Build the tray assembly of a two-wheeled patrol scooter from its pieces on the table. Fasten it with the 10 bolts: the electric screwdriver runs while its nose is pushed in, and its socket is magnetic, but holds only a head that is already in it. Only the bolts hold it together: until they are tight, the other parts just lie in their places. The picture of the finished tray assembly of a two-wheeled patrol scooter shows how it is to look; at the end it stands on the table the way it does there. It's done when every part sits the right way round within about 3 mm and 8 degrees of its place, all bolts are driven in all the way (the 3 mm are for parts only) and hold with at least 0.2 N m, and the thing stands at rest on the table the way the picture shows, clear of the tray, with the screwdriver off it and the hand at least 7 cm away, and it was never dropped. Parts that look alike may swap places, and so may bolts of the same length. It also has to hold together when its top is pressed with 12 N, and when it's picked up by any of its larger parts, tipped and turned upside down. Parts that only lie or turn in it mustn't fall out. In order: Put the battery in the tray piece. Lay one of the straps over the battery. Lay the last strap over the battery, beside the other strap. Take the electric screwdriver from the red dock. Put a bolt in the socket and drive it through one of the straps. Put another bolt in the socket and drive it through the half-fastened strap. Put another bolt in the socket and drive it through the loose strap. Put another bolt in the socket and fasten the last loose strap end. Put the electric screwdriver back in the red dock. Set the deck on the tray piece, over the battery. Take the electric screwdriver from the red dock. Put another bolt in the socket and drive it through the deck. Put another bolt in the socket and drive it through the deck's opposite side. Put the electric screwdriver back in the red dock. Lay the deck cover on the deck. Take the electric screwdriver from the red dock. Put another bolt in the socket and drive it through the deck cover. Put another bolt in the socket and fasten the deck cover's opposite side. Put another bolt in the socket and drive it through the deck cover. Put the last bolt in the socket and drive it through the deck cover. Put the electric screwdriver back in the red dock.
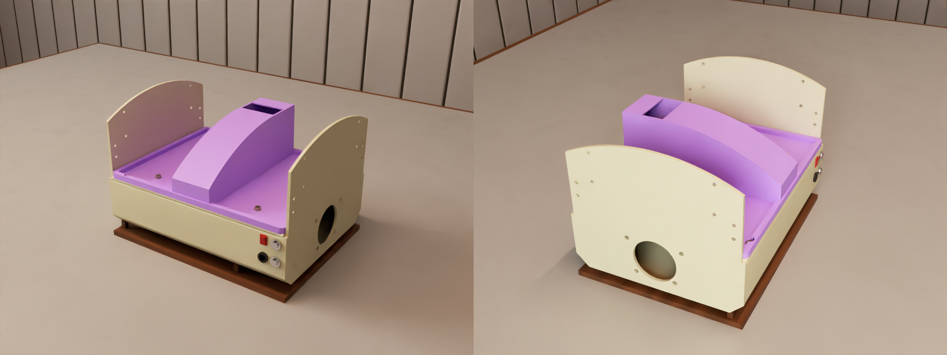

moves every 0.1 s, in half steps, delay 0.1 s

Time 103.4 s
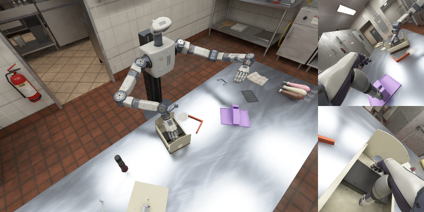C549 R508754405500600499548499412096t515491624i521601626m504602626r487603622l472599605e416701450 L642711494466582454548557566096t515509624i521398625m504398626r488398622l473401605e616705582

Rt500513500r500488500
Ri500493499m500489500r500488500l500490502
Rt500508499i500493499m500488500r500489500l500496500
Rt500496500i500490500m501500500r500501500
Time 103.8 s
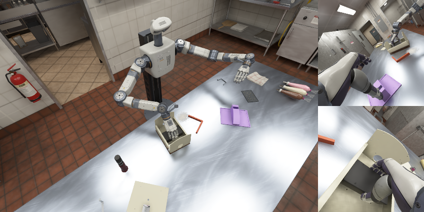C549 R508754405500600499548499412073t516502624i521591626m504589626r487589622l473584609e416701450 L642711494466582454548557566096t515509624i521398625m504398626r488398622l473401605e616705582

Rt500516500i500496500m501499499r500499500l500505500
Rt501537496i500490500m501496499r501498500
Rt503554488i499481499m500488498r501494500
Rt503549488i499477499m500486498
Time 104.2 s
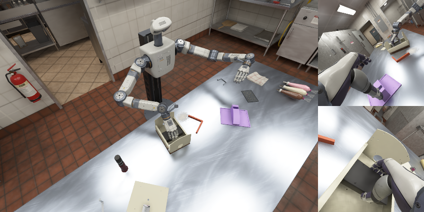C549 R508754406500600499548499412070t516506624i521591625m504591625r487590622l472589609e416701450 L642711494466582454548557566096t515509624i521398625m504398626r488398622l473401605e616705582

Rt502549487i499473498m500483498r500492500l500497500
hold
Rt502547488i500473498
Rt501545489i500474498m500484498
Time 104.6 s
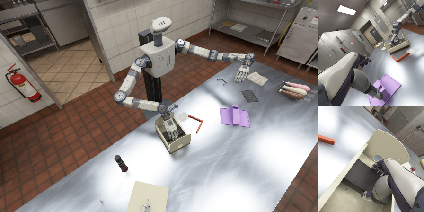C549 R508754405500600499548499412069t516507625i520591625m504591625r487590622l472586609e416701450 L642711494466582454548557566096t515509624i521398625m504398626r488398622l473401605e616705582

Rt500540491i500477499m501485498r501493500
Rt500539492i500478499m501486498
Rt500537493i500479499r501494500
Rt499536494i500480500m500487499
Rt499535494i500481500
Rt499534495
Rt499536494
Rt499537493m501488499r500495500
Rt498528496i500485500m501491499r500497500
Rt497519498i500490500m500493499r500498500
Rt497514499i500492500m500494500
Rt498512500i500494500m500495500r501498500
